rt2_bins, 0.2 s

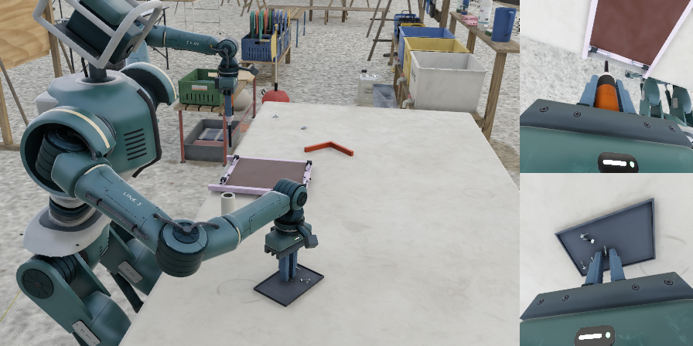R 490 -89 19, 0 1 -100, -60 -80 -1, 13. L 223 522 218, 0 0 -100, 7 -100 0, 30. Base. Camera 579 -1116 738, -14 90 -41, 99 16 1

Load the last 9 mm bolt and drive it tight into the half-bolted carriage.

0 128 128 128 128 128 128 226 128 128 128 128 128 128 255 128 128 128
